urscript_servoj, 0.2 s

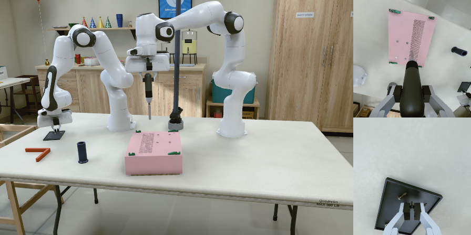R joints -32 23 -26 151 51 13 34, 204 -726 25, 0 0 -100, -64 77 0, 6. L joints 32 3 12 105 -2 72 65, 479 -40 402, 2 1 -100, 35 -94 -1, 32. Camera 1748 316 617, -94 -17 -29, -17 99 -1
servoj([-0.5567, 0.4065, -0.4559, 2.6283, 0.8912, 0.2310, 0.5864]) # right
rq_move(236) # right
servoj([0.5642, 0.0535, 0.2098, 1.8243, -0.0358, 1.2555, 1.1387]) # left
rq_move(152) # left

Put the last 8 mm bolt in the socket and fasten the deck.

servoj([-0.5234, 0.4172, -0.4700, 2.6051, 0.8669, 0.2470, 0.6340]) # right
rq_move(255) # right
servoj([0.5641, 0.0532, 0.2098, 1.8221, -0.0351, 1.2581, 1.1379]) # left
rq_move(254) # left
